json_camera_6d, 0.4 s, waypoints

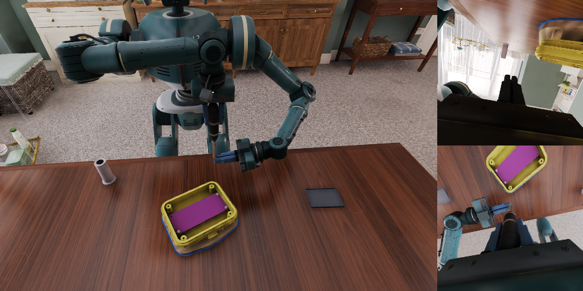R -15 -75 681, 1 72 69, -100 6 -5, 30. L -4 48 799, -98 19 7, 8 68 -73, 3. Base. Camera 1462, 0 -73 -68
{"right": {"position": [-0.015, -0.075, 0.681], "rotation": [0.079, 0.687, -0.722, -0.997, 0.060, -0.052], "gripper": 0.030}, "left": {"position": [-0.004, 0.048, 0.799], "rotation": [0.186, 0.709, 0.680, 0.077, 0.680, -0.729], "gripper": 0.003}, "base": [0.000, 0.000, 0.000]}

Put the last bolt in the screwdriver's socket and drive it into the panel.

{"right": {"position": [-0.015, -0.073, 0.683], "rotation": [0.080, 0.685, -0.724, -0.997, 0.060, -0.054], "gripper": 0.000}, "left": {"position": [-0.004, 0.050, 0.800], "rotation": [0.180, 0.711, 0.680, 0.076, 0.679, -0.730], "gripper": 0.000}, "base": [0.000, 0.000, 0.000]}
